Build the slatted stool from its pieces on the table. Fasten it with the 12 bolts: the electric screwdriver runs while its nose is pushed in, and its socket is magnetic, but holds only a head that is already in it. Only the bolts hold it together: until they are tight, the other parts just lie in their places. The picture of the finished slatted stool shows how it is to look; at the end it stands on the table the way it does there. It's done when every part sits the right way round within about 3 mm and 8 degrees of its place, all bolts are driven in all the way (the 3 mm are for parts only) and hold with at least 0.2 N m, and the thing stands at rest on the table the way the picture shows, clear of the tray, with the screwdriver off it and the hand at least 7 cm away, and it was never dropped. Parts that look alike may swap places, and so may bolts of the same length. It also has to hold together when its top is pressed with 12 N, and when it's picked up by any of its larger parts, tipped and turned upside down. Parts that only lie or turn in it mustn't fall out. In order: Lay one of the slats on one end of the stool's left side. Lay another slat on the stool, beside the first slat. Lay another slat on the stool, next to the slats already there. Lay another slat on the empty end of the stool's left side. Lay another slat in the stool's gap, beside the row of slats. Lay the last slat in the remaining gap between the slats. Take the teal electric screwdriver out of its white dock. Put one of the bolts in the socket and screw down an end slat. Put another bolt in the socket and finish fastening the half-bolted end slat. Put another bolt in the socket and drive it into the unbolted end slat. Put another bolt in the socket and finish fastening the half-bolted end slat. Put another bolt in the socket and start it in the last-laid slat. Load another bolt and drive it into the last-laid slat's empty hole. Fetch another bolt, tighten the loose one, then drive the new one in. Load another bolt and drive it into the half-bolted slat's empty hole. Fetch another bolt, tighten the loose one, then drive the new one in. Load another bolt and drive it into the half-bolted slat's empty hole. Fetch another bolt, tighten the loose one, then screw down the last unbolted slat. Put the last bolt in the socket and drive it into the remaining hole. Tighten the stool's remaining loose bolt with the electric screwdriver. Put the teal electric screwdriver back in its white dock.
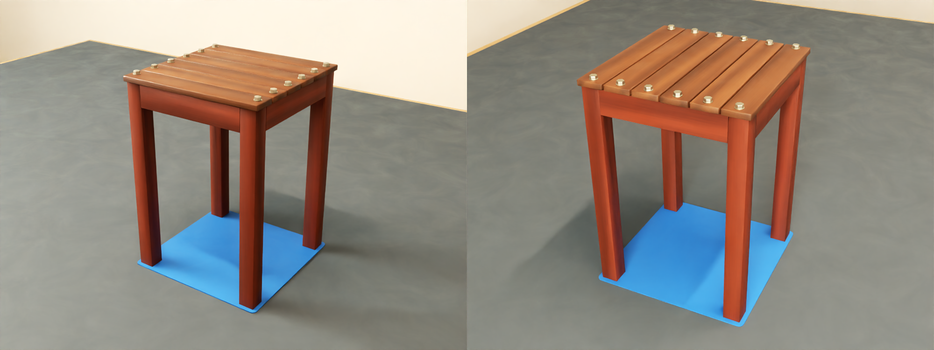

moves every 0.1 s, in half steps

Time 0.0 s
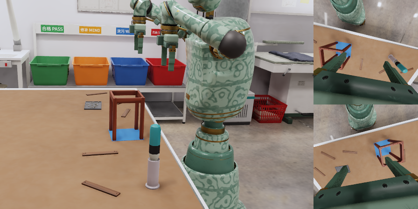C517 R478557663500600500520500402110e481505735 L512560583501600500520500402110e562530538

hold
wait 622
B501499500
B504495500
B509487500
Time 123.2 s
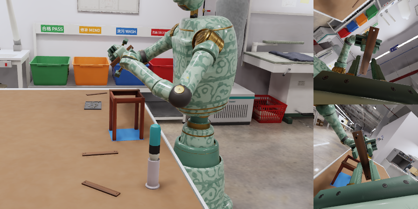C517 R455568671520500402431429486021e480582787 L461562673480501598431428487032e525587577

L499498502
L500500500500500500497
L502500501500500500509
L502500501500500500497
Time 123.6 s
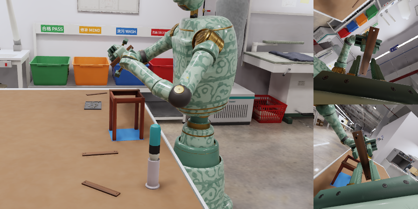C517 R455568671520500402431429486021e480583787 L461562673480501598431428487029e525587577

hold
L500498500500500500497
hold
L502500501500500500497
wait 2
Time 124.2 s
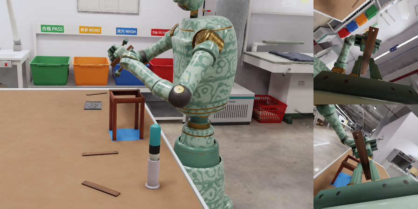C517 R455568671520500402431429486021e480583787 L461562673480500598431429486022e525587577

L502500501500500500496
L502500501500500500509
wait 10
R500498500500502500515 L502500501498500499504
hold
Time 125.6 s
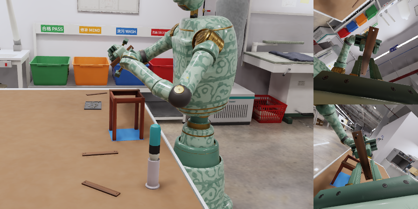C517 R455568671519500402431429487036e480582787 L461562673480501598431429487022e525587577

hold
hold
R502500501
R500500509
R497500521 L502498496
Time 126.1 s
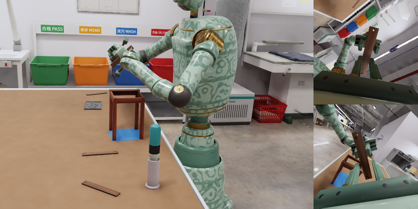C517 R455568673519500402431429487036e481582787 L461562673480501598431429487022e525587577

R491500540501500498503 L504500486497502501500
R487504553504500495500 L507502475495502502500
R484518567514502489495 L511510455482502505500
R479532574521504481493 L515520437468502508500
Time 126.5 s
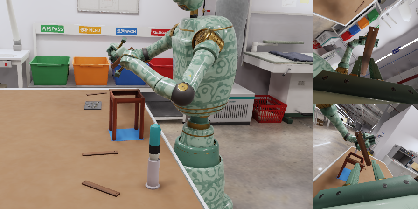C517 R452571685518506402427434483032e484580795 L462564666481509598433426494022e527584573

R474542580532506472500 L514530428451506511500
R470552583539508467500 L513538425440508513500
R466556588544508465500 L514544423433510514500
R466556588544510465500 L516544419431514513500
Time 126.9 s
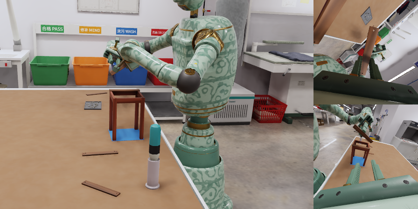C517 R445581702516528405412460473032e488569805 L465572650483547587441425530022e531568562

R466556588544514465500 L516542418432518512500
R466556588543518466500 L515540417432520510500
R465554590544520469500 L513540416433522508500
R466552592543522471500 L514540414434522506500
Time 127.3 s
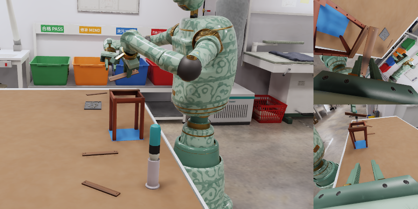C517 R438593721514552416403491478032e489561809 L468580633489581558453445569022e530555559

R469554591543524471500 L516538413434524502500
R469556591543526471500 L518538414435526500500
R466556592542530475500 L518534418436528496500
R465556594541532476500 L516528424441526494500
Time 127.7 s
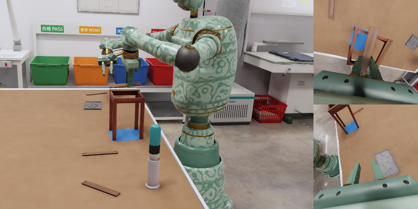C517 R431605741511572432401514499032e489557811 L471588615497598518468482593022e528547558

R465556596542534479500 L513518440454520495500
R466556597543536482500 L510512458469514497500
R467554595541538485500 L507506479
R468552593541538485500
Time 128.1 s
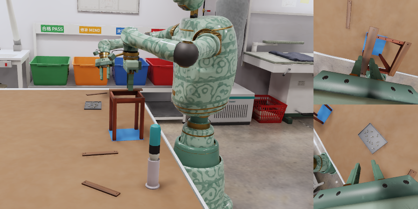C517 R424616761507588453408523531032e488556810 L473590608500600500476500597022e526543559

R464552591540540489500 L500498500498502499500
R463554591539542491500
R463556591539542495500 L500500500500500500500
R464554591538542497500
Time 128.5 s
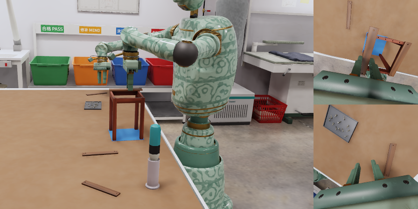C517 R417628781503597477424517562032e485557807 L473590608500600499476501597022e526543559

R465550590537542501500 L502500501
R468544584535538500500
R476534564528530501500
R484522541519518502500
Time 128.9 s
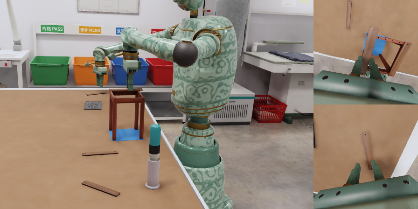C517 R411636797500600498442502582032e481560802 L473590608500600499476501597022e526543559

R494510519510508502500
R498502505
hold
R500500500500500500500
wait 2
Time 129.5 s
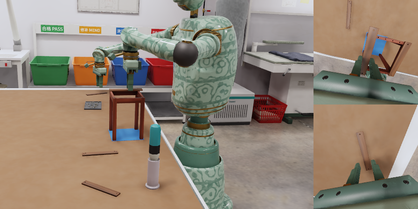C517 R411637798500600501444499583032e480560801 L473590608500600499476501597022e526543559

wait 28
L502500501
L504506502498500499500
L508514501494500499500
L514522504492500499500
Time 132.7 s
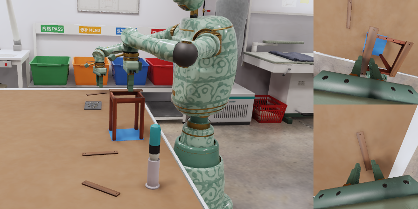C517 R411637798500600501444499583032e480560801 L474592608500600498476502597022e526543559

L515526505492498499500
L514526504494498499500
L510520502
L504512502498500499500
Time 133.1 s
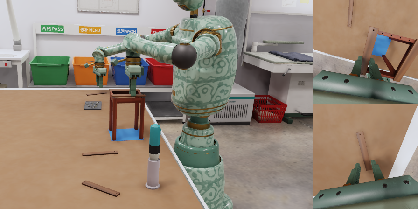C517 R411637798500600501444499583032e480560801 L476597609501600493476507597022e525545559

L500506500
hold
hold
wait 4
L502500501
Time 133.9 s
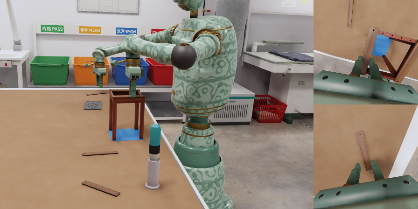C517 R411637798500600501444499583032e480560801 L476598609501600493476507597022e525545560

L502502501
L500502500
L498502499
hold
L501502498
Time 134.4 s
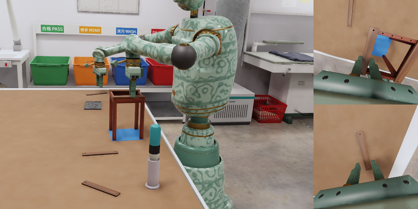C517 R411637798500600501444499583032e480560801 L476598609501600493476507597022e524545560

L503502499
hold
L504502500
hold
L504502502
L501502503
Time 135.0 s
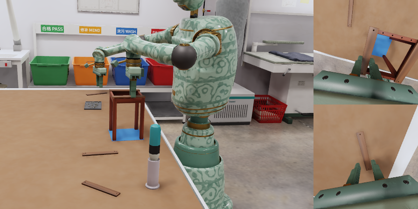C517 R411637798500600501444499583032e480560801 L476598609501600492476508597022e525545559

hold
L499502502
hold
L500502500
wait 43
L502496501
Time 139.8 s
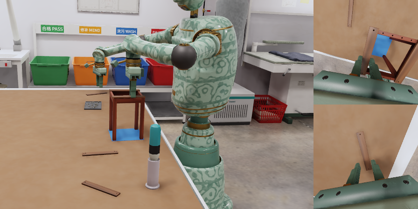C517 R411637798500600501444499583032e480560801 L476598609501600492476508597022e525545560

L502488501
L499476508502500501500
L496468518505500502500
L485470539514500504500
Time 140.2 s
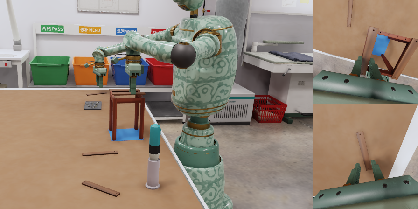C517 R411637798500600501444499583032e480560801 L476594611501600494476506597022e524544560

L475478561524500506500e475520513
Re497496501 L471486577530500507500
L471490581532502507500
L476490566525502507500
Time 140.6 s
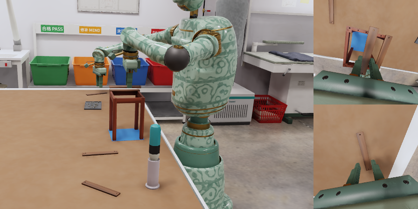C517 R410636798500600501444499583032e480559802 L470590625497599513476487596022e518548563

L484494546517500505500
L490496524
L496498509504500502500
hold
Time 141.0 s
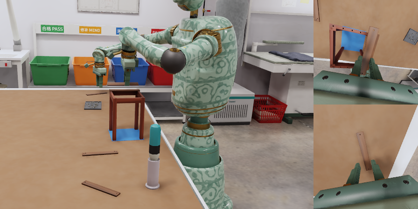C517 R411637798500600501444499583032e480560802 L467590632494598521477479595022e516551565

hold
hold
hold
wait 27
L504504502
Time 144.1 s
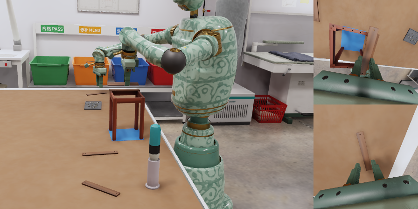C517 R411637798500600501444499583032e480560802 L468590632494598521477478595022e516551565

L506512501496500500500
L510520502494500499500
L513526506492498499500
L514526504492498499500
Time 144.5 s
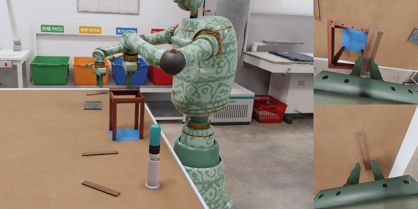C517 R411637798500600501444499583032e480560802 L470594632495599516476483596022e515552565

L508522501494500499500
L504516500
L502512501
L502506501
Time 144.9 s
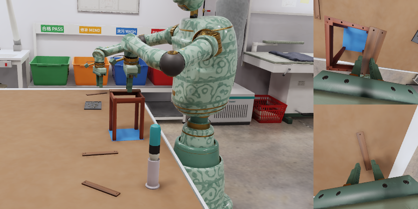C517 R411637798500600501444499583032e480560802 L470598632495599514476485596022e515553566

L500504500
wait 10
L501500498
hold
hold
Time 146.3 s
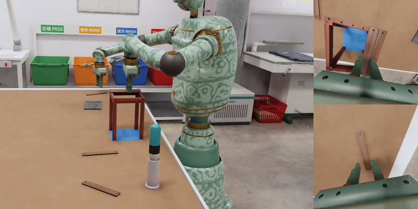C517 R411637798500600501444499583032e480560802 L470598632495599514476485596022e515554566

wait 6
L503500499500500500514
L503500499500500500505
hold
hold
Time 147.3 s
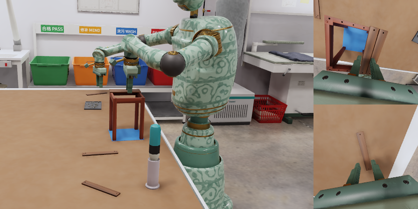C517 R411637798500600501444499583032e480560802 L471598632495599515476485596027e515554566

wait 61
R501500498
R501510498
R500522500 L500496500
R500532500 L500488500
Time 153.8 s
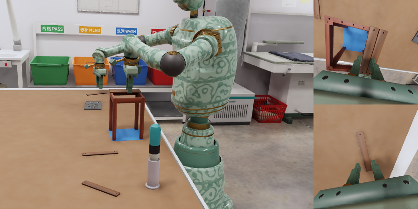C517 R411639798500600500444500583032e479561801 L470598632495599514476485596027e515553566

R498538499 L500480500
R500536500 L502468501
R502530501 L502458501
R501520503 L502462501
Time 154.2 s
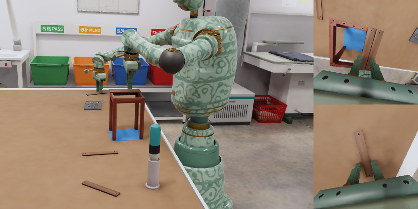C517 R410646798500600500444500583032e478565797 L470592632495599514476485596027e515550566

R501512503 L502474501
R500504500 L500486500
hold
hold
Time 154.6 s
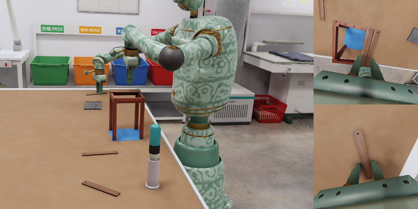C517 R410648798500600500444500583032e477566797 L470588632495599514476485596027e514548566

R500498500500502500497
R500498500500502500496
hold
R502498501500500500497
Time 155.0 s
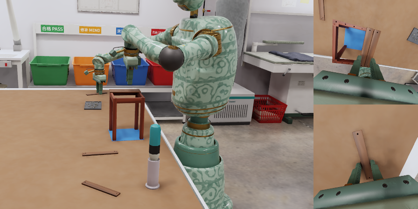C517 R410648798500600500445500583028e477566796 L470588632495599514476485596027e514549566

hold
R500500500500500500497
R500500500
R500498500500500500497
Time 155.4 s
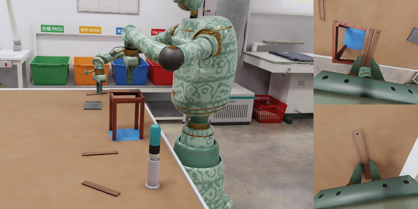C517 R410648798500600500445500583022e477566796 L470588632495599514476485596027e514549566

hold
hold
R503500499500500500496
R501500498500500500509
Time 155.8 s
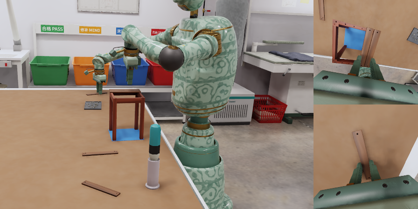C517 R410648798500600500445500583022e477566796 L470588632495599514476485596027e514549566

hold
R500498500
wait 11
R502498501499500502504
R502492501
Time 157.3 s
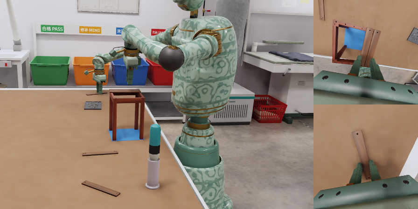C517 R410648798500600500445500583022e478566797 L470588632495599514476485596027e514549566

R502482501500498500500
R502468490496492500500
R507454479489484500500
R516440459478470499500
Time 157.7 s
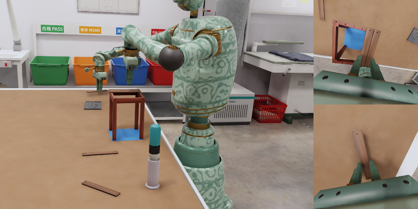C517 R411642796499600497440502580022e479562800 L470588632495599515476485596027e514549566

R525432437467456501500
R532428422459446504500
R538426418455440504500
R537424416452438510500
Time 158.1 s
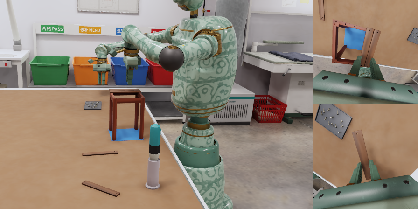C517 R417628782503596472416517551022e485557807 L470588632495599515476485596027e514549566

R533422414452440516500
R533422414450442520500
R535422415449444521500
R535422415449448528500
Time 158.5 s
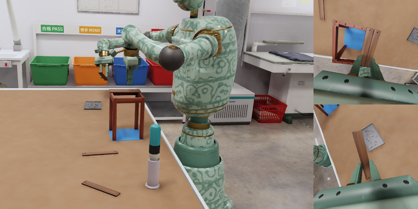C517 R424612764509582444401514505022e489555811 L470588632495599515476485596027e514549566

R534420417446450533500
R533418419447454536500
R533418419446458539500
R536418418445462541500
